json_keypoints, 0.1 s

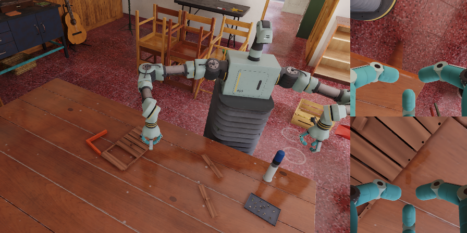R 381 -509 53, 0 1 -100, 36 93 1, 23, tips 0 -19 132, 17 9 133, -17 10 132. L 345 330 140, -3 2 -100, -50 87 3, 29, tips 0 23 133, 19 -12 133, -19 -11 133. Base. Camera 1251 -383 997, -77 -1 -64, -8 99 8
{"right": {"points": [381.5, -509.7, 173.3, 373.3, -528.8, 53.2, 388.8, -489.0, 53.4], "thumb": [0.0, -19.5, 132.4], "index": [16.7, 9.5, 132.8], "middle": [-16.6, 10.0, 132.3]}, "left": {"points": [349.2, 328.0, 260.0, 332.8, 351.6, 140.9, 357.4, 309.0, 139.2], "thumb": [0.0, 22.8, 132.8], "index": [19.5, -11.7, 133.1], "middle": [-19.3, -11.1, 132.7]}, "base": [0.0, 0.0, 0.000]}

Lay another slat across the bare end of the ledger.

{"right": {"points": [391.5, -447.3, 175.8, 390.5, -468.1, 55.6, 390.7, -424.1, 56.0], "thumb": [0.0, -20.4, 132.4], "index": [17.3, 10.0, 132.8], "middle": [-17.0, 9.9, 132.3]}, "left": {"points": [349.1, 327.8, 260.0, 332.9, 351.6, 140.9, 357.3, 309.2, 139.2], "thumb": [0.0, 22.9, 132.9], "index": [19.5, -11.8, 133.0], "middle": [-19.4, -11.1, 132.6]}, "base": [-0.1, 0.0, 0.000]}
